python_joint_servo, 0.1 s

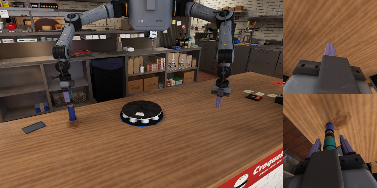R joints 63 58 -99 64 -55 1 -5, 456 -522 158, 0 0 -100, 98 20 0, 64. L joints 76 40 -122 63 -48 7 92, 520 399 148, 0 0 -100, -46 -89 0, 0. Torso joints 621. Base. Camera 1440 -32 597, -92 -2 -38, -3 100 0
right.servo_j([1.096, 1.012, -1.721, 1.113, -0.967, 0.012, -0.080])
right.gripper.move(0.064)
left.servo_j([1.318, 0.698, -2.130, 1.093, -0.836, 0.129, 1.597])
left.gripper.move(0.000)
torso.move(0.621)
base.move(0.000, 0.000, 0.000)

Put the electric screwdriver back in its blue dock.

right.servo_j([1.103, 1.019, -1.719, 1.125, -0.975, 0.008, -0.077])
